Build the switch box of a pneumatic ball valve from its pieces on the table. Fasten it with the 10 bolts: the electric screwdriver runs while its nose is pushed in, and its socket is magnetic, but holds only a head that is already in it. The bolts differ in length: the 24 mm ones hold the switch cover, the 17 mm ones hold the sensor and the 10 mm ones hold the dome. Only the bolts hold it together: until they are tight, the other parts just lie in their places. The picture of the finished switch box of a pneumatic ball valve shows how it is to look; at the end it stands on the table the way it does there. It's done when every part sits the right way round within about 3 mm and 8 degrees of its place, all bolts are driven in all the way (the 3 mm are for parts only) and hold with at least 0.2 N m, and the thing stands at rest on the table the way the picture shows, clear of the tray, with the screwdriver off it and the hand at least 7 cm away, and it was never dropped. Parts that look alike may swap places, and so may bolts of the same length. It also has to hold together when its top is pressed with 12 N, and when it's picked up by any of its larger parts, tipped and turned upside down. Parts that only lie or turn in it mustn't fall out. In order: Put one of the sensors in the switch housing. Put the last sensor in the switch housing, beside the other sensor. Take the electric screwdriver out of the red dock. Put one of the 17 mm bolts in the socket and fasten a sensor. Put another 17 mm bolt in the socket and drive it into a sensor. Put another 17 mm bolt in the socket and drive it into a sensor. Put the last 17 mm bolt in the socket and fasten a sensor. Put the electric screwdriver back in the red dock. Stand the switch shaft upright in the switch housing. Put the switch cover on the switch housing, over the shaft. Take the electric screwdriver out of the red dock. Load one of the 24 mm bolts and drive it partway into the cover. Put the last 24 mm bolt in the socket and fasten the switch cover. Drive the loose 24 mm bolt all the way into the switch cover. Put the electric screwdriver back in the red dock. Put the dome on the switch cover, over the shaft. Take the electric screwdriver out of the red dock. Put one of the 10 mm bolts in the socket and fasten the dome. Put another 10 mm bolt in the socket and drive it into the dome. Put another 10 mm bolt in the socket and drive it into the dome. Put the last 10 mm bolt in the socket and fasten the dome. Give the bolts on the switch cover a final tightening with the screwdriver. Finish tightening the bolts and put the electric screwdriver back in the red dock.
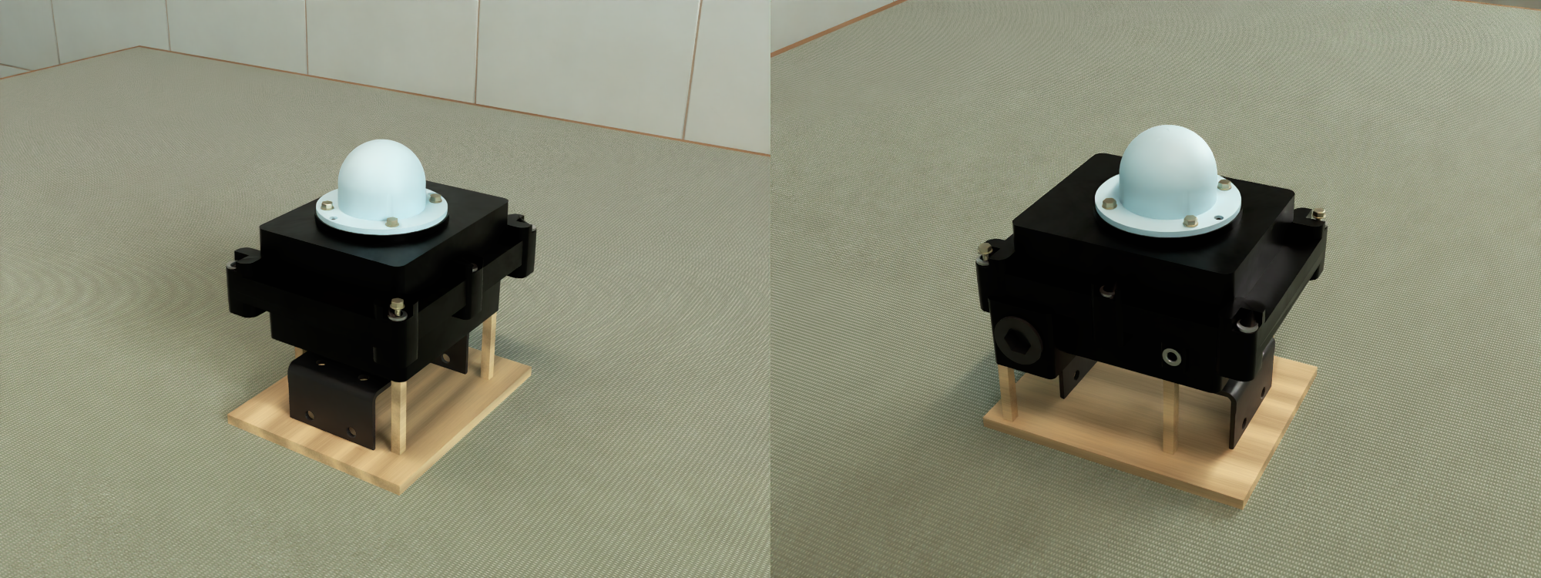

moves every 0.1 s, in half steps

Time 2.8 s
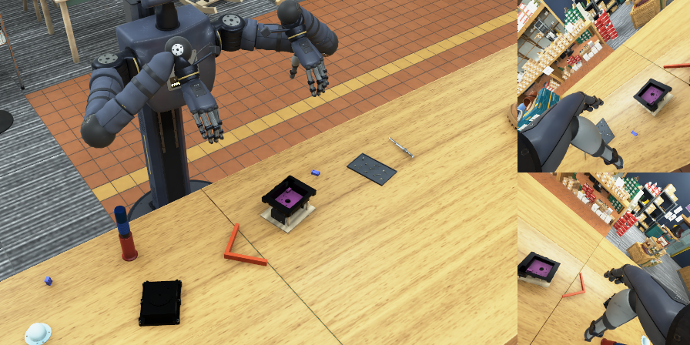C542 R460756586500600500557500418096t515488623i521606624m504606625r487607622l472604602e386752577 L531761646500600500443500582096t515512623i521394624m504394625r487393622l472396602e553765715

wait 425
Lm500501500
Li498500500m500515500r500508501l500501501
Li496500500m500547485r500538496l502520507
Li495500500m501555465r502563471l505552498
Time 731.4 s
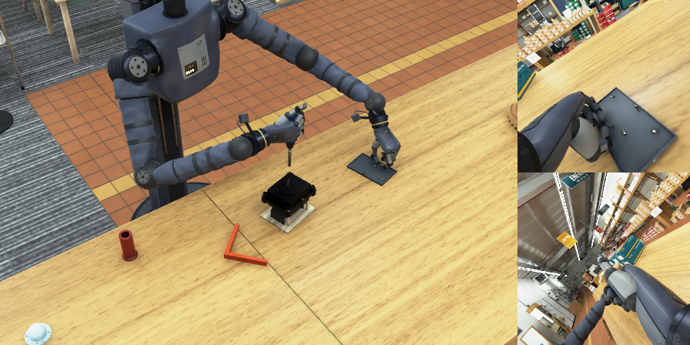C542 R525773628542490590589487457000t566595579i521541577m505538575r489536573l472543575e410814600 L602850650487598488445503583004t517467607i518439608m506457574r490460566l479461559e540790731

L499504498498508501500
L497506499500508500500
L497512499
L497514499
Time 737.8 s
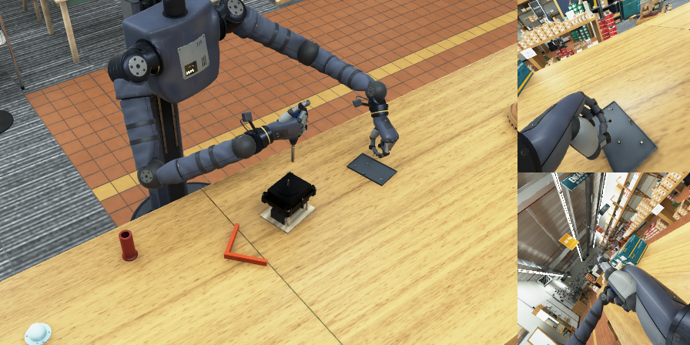C542 R528767627540485590590489458000t566595579i521541577m505538575r489536573l472543575e414812599 L596836648475594478442503581000t518460605i520447607m506455562r490457556l478458551e541788737

R533476486514498498500 L453472494481486529500
R536480487516498497500 L451476494481484531500
R535484486516498497500 L452480496481484531500
R535486486516498497500 L453484494481486531500
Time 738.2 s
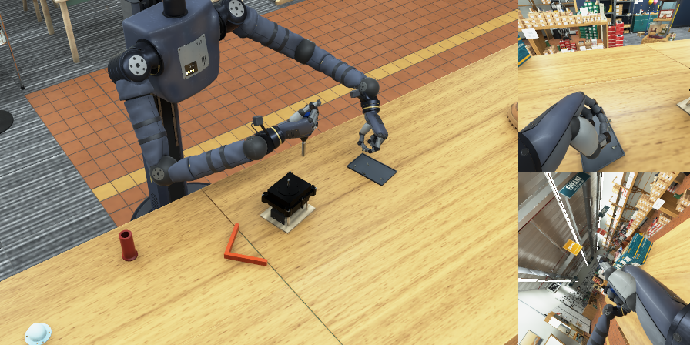C542 R535763624538473588591492459000t566595579i521541577m505538575r489536573l472543575e423812603 L585830646458582461432500573000t518459606i520447607m506455562r490457556l478458551e538791745

R536486483519496498500 L452488492481486531500
R536488483519496498500 L454490491481486531500
R535494486516498497500 L452494492483486530500e482516526
R537496489516498497500 L450494488483484530500
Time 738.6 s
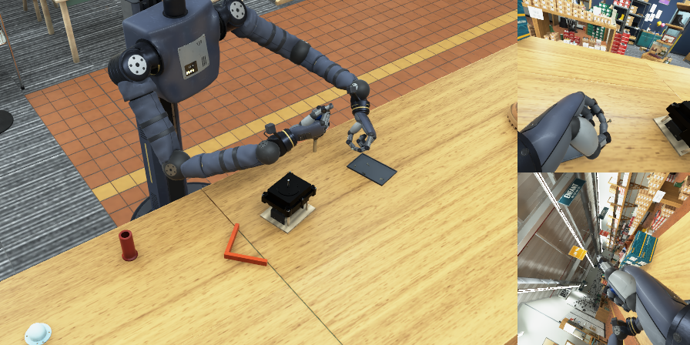C542 R543760621535460585592495460000t566595579i521541577m505538575r489536573l472543575e432811609 L574828644447565446425493566000t518459606i520447607m506455562r490457556l478458551e534795750

R538500491515498499500 L448492485481484529500
R537508494515498499500 L449492482481486529500
R531512496513498498500 L450490477481486531500
R522514500508498498500m500501493e519492513 L449488471481486531500
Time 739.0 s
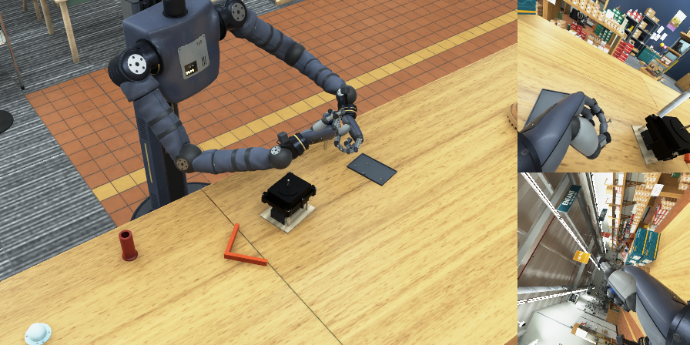C542 R551762619532450580592498462000t566595579i521541577m505538575r489536573l472543575e441809615 L563825639441544432420484558000t518459606i520447607m506455562r490457556l478458551e529800754

R512512503r500501494 L452484469483486526500
R505514506e500500500 L459484469486488522500
R502508508502500499500i500500494 L466482470491494513500
R502504504 L473480471496498506500
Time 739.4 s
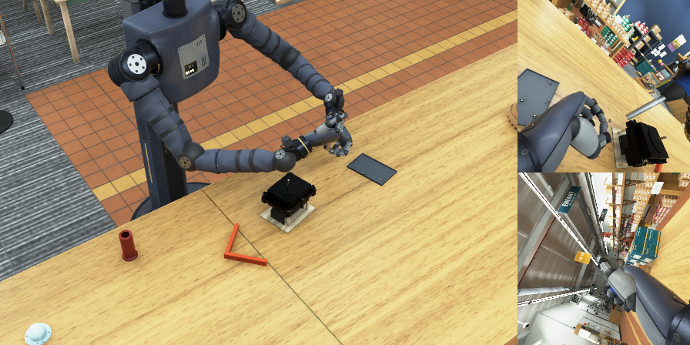C542 R553764620531448579593498462000t566595579i521541577m505538575r489536573l472543575e442809616 L554821632442527423419477554000t518459606i520447607m506455562r490457556l478458551e525804753

L483484479
hold
R498498501
hold
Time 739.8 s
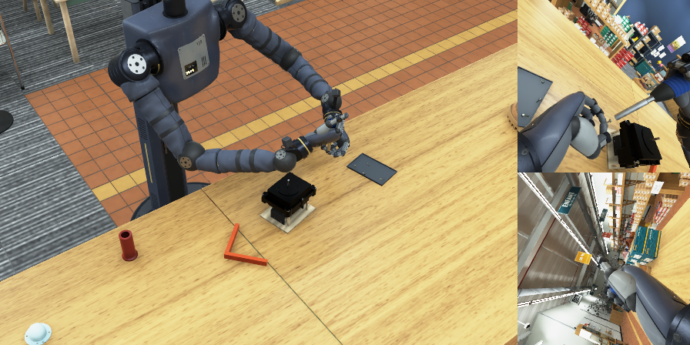C542 R553764620531447579593498462000t566595579i521540577m505538575r489536573l472543575e442809616 L552819629442526423419476553000t518459606i520447607m506455562r490457556l478458551e526804752

hold
L500500500
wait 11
L499494498
L498488496500504500500
